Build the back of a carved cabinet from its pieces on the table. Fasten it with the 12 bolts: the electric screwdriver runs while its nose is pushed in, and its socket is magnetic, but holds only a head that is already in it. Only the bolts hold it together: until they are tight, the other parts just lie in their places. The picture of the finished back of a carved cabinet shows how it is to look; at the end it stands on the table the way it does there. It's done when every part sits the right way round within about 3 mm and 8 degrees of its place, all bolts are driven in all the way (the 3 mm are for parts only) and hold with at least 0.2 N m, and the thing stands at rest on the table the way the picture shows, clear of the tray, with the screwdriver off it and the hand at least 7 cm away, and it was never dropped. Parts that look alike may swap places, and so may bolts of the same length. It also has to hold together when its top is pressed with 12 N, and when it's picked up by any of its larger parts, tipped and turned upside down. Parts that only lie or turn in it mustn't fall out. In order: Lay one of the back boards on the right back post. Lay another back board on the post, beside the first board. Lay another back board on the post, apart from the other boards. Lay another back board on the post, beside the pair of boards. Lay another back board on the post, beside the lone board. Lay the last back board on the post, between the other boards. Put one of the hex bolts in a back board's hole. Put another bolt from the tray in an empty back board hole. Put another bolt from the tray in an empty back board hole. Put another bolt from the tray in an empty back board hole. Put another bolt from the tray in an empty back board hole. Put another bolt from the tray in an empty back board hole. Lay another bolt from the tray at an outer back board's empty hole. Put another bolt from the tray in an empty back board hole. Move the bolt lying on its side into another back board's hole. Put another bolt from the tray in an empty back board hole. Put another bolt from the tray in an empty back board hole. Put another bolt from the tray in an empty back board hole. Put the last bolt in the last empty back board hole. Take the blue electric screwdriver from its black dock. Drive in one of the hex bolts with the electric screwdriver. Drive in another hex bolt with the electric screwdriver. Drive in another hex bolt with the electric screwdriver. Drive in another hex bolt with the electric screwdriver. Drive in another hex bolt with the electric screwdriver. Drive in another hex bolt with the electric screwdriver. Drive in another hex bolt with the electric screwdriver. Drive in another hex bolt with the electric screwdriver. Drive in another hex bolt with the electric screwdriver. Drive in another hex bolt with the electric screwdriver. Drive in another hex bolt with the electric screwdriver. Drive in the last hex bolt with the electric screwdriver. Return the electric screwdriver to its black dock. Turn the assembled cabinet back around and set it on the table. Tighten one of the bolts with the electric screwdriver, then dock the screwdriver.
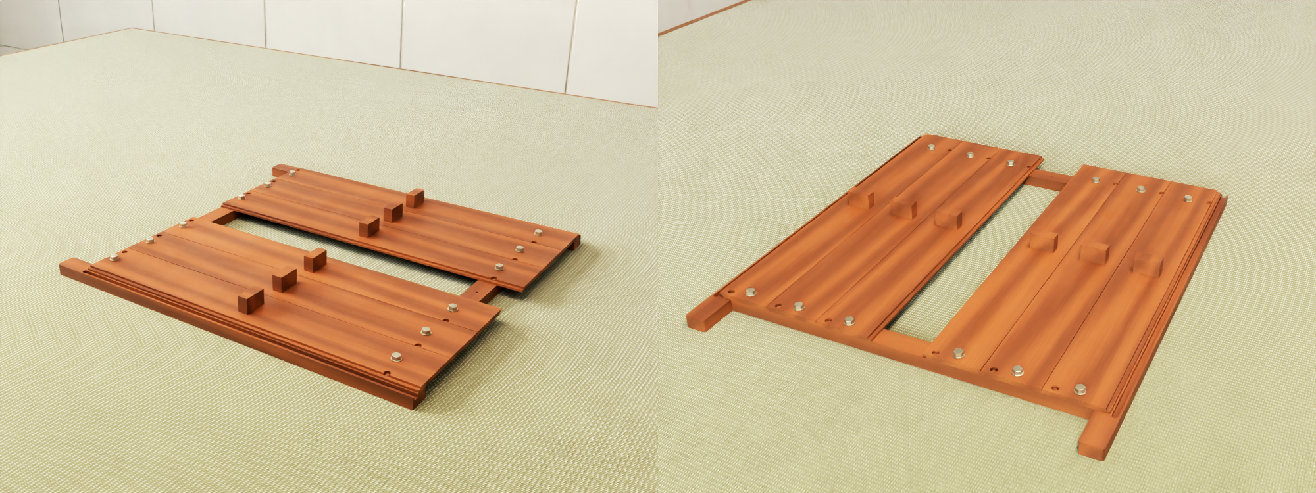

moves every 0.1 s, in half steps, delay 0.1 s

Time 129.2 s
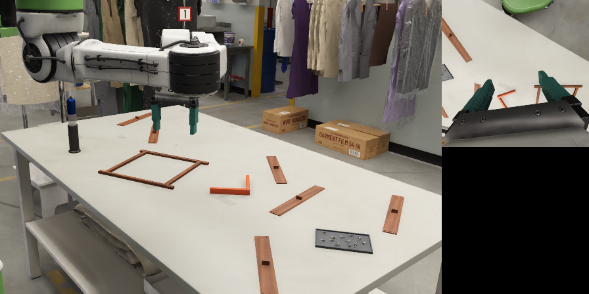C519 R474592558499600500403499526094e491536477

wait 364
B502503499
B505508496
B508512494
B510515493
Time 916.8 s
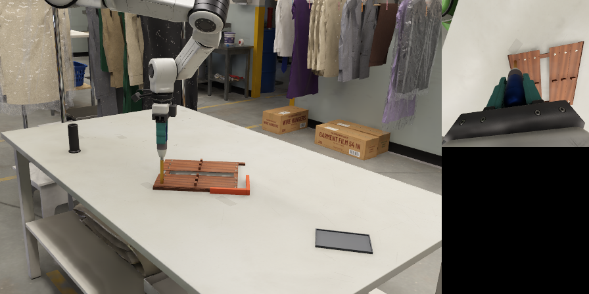C519 R458620620499600500505500600033e496512565

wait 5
R502504501
hold
R500506500
hold
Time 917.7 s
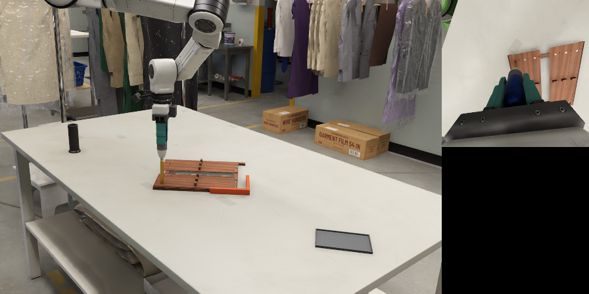C519 R458620620499600500505500600033e496512565

hold
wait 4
R501504498
hold
R501506498
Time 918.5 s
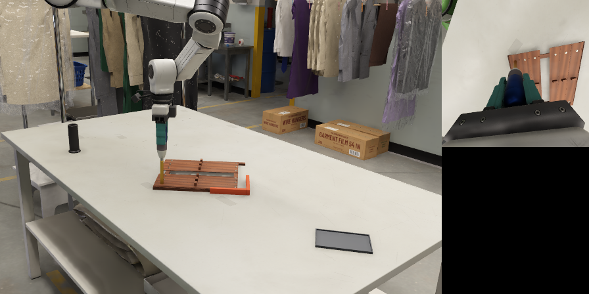C519 R458621620499600500505500600033e496513565

hold
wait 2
R502506501
hold
hold
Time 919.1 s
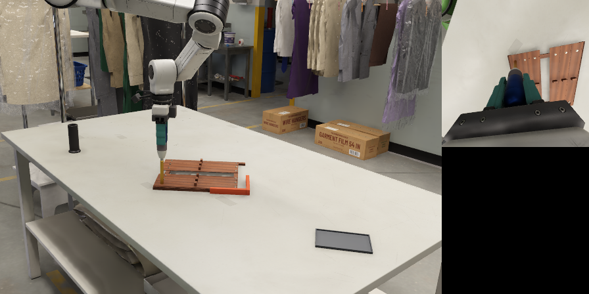C519 R458621620499600500505500600033e496513565

R501506498
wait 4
R503508499
hold
hold
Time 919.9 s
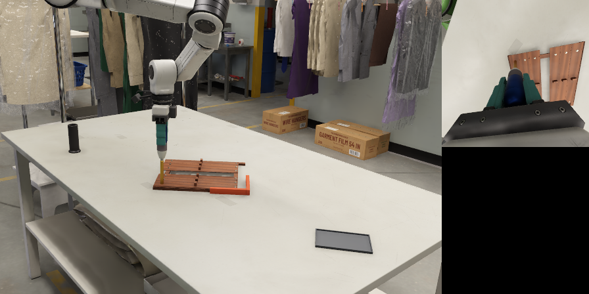C519 R458621620499600500505500600033e496513565

hold
R502508501
hold
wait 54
R500506500499500497500
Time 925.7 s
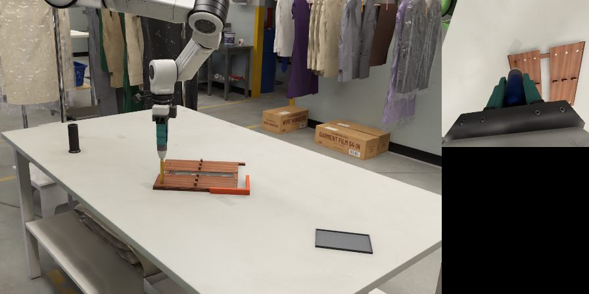C519 R458621620499600500505500600033e496513565

R495504504498500495500
R488502510494500490500e498516535
R480502517489500483500
R470506527481500476500
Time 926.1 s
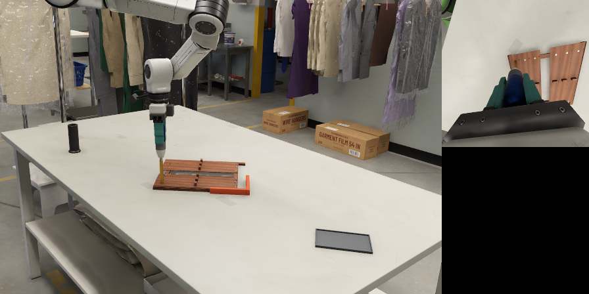C519 R456621622505600496505504600033e496514569

R462512534475500471500
R460516533474500468500
R464514526478500473500
R475508518485500481500
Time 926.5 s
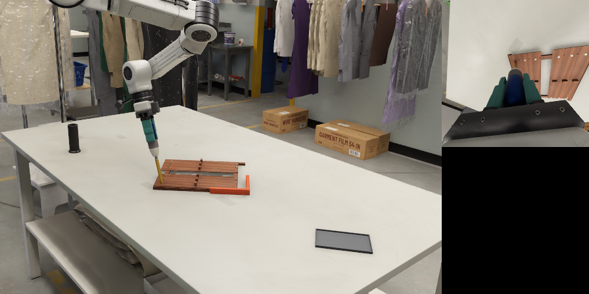C519 R448622629527594477508522597033e490522597

R485500512490500488500
R493488505
R498474504
R503460504499502502500e510480489
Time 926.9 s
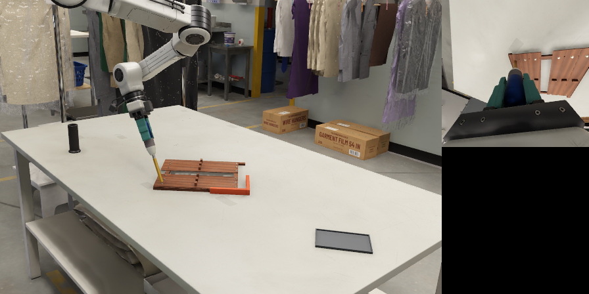C519 R446621631533590471510527596033e485525609

R502446510501504507500
R495432522503508515500
R485424537505512521500
R465428554507518522500
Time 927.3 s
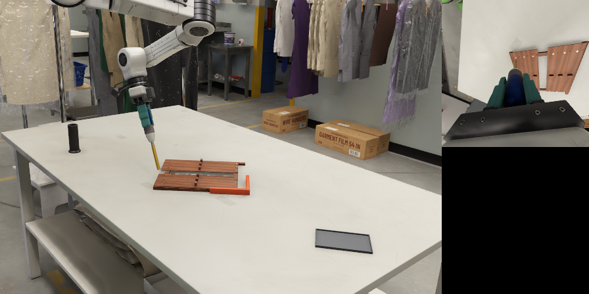C519 R445609634524593472512526596033e488519606

R448438565508524520500
R437448569510528516500
R430456570510530512500e481516537
R423462570512530508500
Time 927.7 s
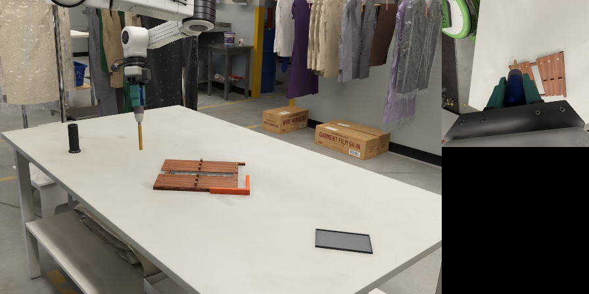C519 R431595650505597476529522593033e486517610

R418468570511530506500
R417474569512530504500
R414478570511530501500
R415480568511528501500
